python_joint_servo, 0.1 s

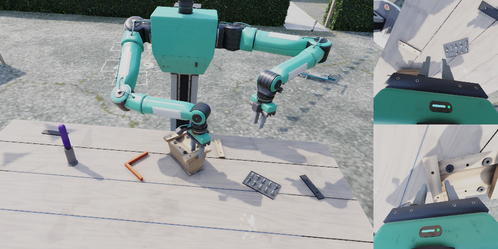R joints 60 1 -75 79 -123 97 123, 555 109 885, 1 0 -100, -78 -62 0, 46. L joints 95 72 -101 120 -92 83 -12, 478 368 1012, -1 0 -100, 86 50 -1, 28. Torso joints 697. Base. Camera 1412 95 1659, -81 -4 -59, -7 100 4
right.servo_j([1.050, 0.017, -1.308, 1.377, -2.144, 1.688, 2.150])
right.gripper.move(0.046)
left.servo_j([1.659, 1.257, -1.770, 2.087, -1.604, 1.455, -0.212])
left.gripper.move(0.028)
torso.move(0.697)
base.move(0.000, 0.000, 0.000)

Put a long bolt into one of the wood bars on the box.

right.servo_j([1.052, 0.017, -1.307, 1.378, -2.143, 1.690, 2.151])
left.servo_j([1.649, 1.265, -1.770, 2.090, -1.618, 1.425, -0.207])
